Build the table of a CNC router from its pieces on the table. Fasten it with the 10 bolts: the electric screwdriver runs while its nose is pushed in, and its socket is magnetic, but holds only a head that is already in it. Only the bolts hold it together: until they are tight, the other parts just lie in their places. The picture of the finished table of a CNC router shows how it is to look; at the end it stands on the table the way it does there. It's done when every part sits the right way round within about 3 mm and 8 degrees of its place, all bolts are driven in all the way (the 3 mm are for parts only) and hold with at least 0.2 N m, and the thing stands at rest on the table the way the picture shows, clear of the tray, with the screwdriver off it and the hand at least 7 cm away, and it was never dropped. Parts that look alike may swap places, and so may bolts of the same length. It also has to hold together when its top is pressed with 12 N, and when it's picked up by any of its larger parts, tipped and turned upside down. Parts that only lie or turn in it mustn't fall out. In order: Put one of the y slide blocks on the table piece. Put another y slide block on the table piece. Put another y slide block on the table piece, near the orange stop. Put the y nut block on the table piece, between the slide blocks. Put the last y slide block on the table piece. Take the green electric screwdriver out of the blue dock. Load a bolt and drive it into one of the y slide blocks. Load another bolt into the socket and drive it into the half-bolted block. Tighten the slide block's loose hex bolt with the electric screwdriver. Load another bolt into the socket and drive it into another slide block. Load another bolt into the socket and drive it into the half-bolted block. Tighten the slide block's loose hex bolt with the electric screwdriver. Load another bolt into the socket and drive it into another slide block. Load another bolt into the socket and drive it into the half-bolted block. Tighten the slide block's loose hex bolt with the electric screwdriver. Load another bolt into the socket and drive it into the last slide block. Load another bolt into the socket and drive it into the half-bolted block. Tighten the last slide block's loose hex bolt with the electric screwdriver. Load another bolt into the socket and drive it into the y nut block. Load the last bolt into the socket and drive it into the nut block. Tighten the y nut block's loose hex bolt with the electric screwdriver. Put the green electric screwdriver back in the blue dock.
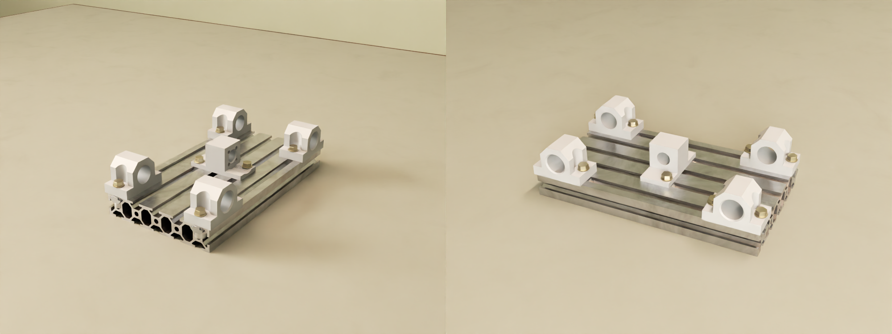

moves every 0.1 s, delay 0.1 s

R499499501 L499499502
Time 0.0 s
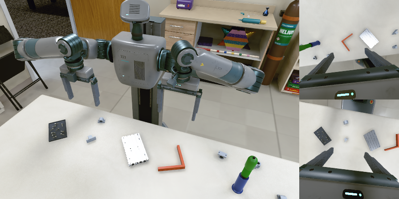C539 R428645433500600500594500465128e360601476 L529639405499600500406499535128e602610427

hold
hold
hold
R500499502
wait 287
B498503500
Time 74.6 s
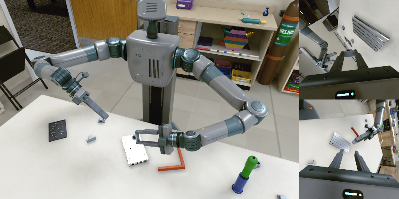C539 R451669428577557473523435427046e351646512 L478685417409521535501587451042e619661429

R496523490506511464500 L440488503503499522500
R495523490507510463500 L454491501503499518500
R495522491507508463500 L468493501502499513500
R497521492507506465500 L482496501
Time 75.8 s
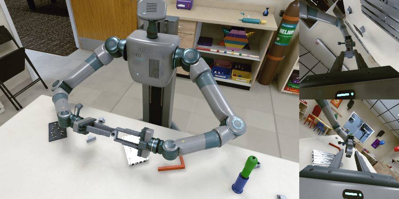C539 R461682418594500466471451418046e364689519 L462682417406501535483587453042e604679427

R509499498500500500460
R504499500500500500460
R502499501500500500460
hold
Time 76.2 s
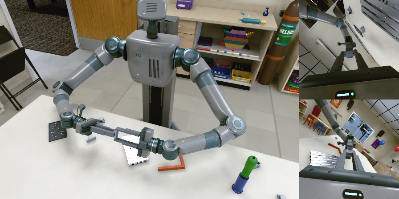C539 R463682417594500466470451418023e364689518 L462682417406501535483587453042e604679427

hold
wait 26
L500499500500500501518
hold
hold
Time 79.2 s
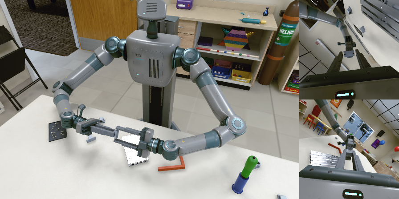C539 R463682417594500466470451418023e365689518 L462682417406500535483587453060e604679427

L500499501
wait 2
L504499500
L510499498e506495500
R501500501501500501500e497496498 L521500494499500499505
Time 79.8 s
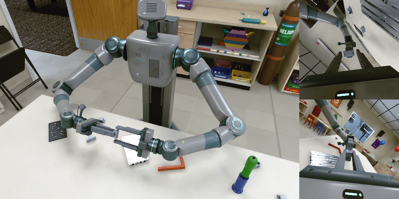C539 R463682417594500466471451418023e365689517 L463682417406500535482587453060e605679427

R501501502503501502500 L534500490499500498500
R503502504508501504500 L548503491498500495500
R504504506514501507500 L559505497497500491497
R505507508521502511500 L567508504495500487500
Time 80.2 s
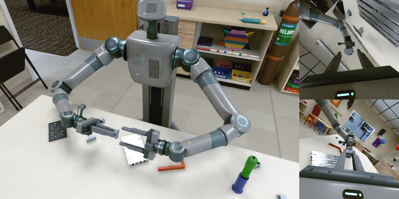C539 R463683418594504465471454416023e362685517 L474683414406504535485587452064e615674430

R505510510526503514500 L570510510494500484500
R505512511530505517500 L571512513493500483500
R505512512532507518500 L572512512493500482500
R504512512532509519500 L572512511493501481500
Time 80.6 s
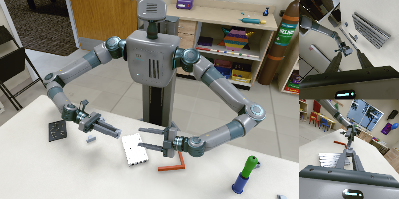C539 R466686421589531467473479406023e355664511 L498687417409524533502584446062e633661439

R503512513532511519500e499414471 L573510510493501481500
R502513513531513519500 L573510510494501481500
R501512513530515520500 L573509511494501481500
R501512513529516520500 L573509510493501481500
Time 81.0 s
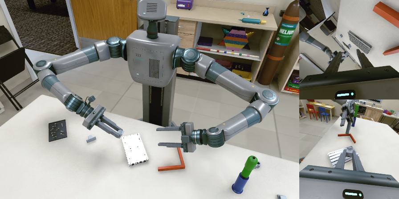C539 R467690424578555472465502406023e356638502 L519690419415542531517579441062e646648451

R501511512527518521500e529424464 L573508510493501481500
R501510513526520521500 L574508509493500480500
R500510513524521522500 L576509509493500480500
R500509514523522522500 L576510510493500480500
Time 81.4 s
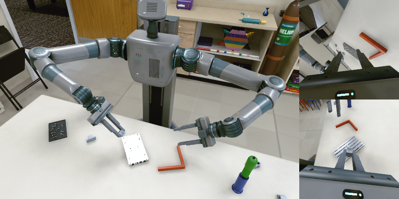C539 R468695429556581480442520421023e366615491 L545693422427563527534567434062e655639464

R500509514521523523500e553443464 L575510511493501481500
R500508514520524523500 L574510514494501481500
R500508514518524524500 L573509516494501481500e516483542
R499508514516524524500e566459468 L573508519494500480500
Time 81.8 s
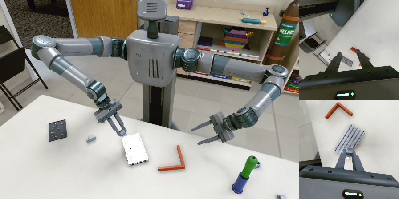C539 R468697432533594488422520440023e382598480 L566696425440577522545556430062e662632478

R500508513514524524500 L573508522493500480500e513482547
R499512511510521521500 L572506525493500480500
R499521509507516516500 L572507527493501481500
R499526507504510510500 L569506529494501481500
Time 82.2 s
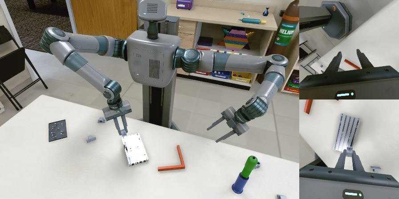C539 R469702436505600498406504465023e401589472 L593699433459590515556537426062e666625494

R499526504 L566506531494500481500e505478551
R499520503 L564505534494500481500
R500511502500501501500 L564505535493500481500
R500505502 L564506535493500481500
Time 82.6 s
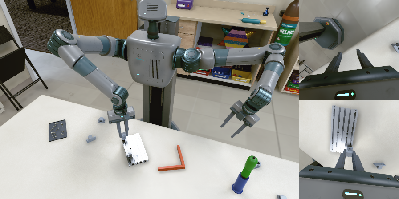C539 R468709437500600500405501470023e406592468 L611701441476597509561522424062e667618512

L563506534494500482500e494479552
L556512530495500484500
L544521524496500487500
L529527517
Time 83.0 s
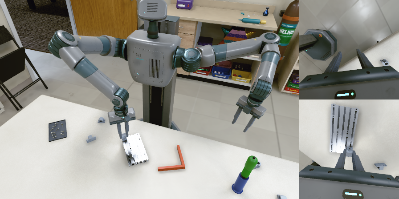C539 R468710437500600500405500470023e406592468 L632706452496600502564504423062e665612527

L516528510498500495500
L508521506
L503512503
hold
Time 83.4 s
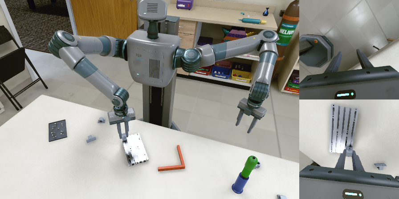C539 R468710437500600500405500470023e406592468 L637713454500600500564500423062e665611528

hold
hold
hold
L499499501
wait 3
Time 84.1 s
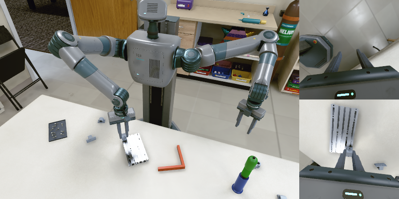C539 R468710437500600500405500470023e406592468 L637714455501600500564500423062e665611528

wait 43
R499500500
R499502499
R500504499
R500505499
R500505500
R500505501
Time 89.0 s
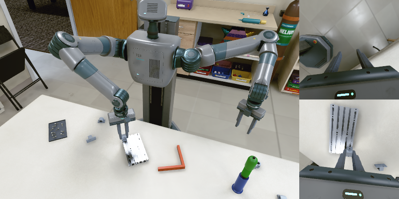C539 R469711436500600500405500470023e407593467 L637714455501600500564500423062e665611528

R499504502
R499503502
R499503501
hold
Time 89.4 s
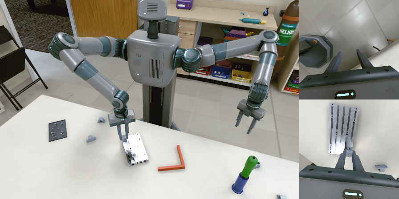C539 R468712436500600500405500470023e407594466 L637714455501600500564500423062e665611528

R499499501
hold
hold
hold
R500499501
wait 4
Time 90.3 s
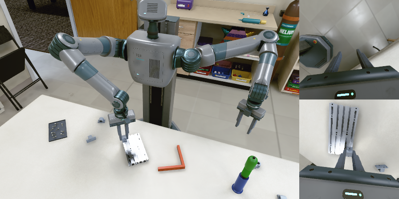C539 R468712436500600500405500470023e407594466 L637714455501600500564500423062e665611528

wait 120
R499499501500500500517
L499499498500502500500
L499499494500504500500
R500495501 L498497484500509500500
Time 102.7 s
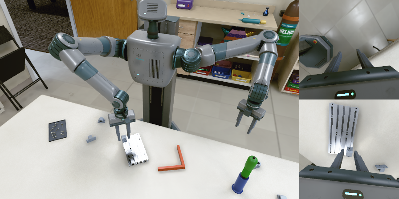C539 R468712436500600500405500470040e407594466 L637714454501600500564500423062e665612527

R500490501 L497494473500514500500
R500480501 L496491460500520500500
R500472501 L496488449500526500500
R500470500 L495487441500530500500e504522448
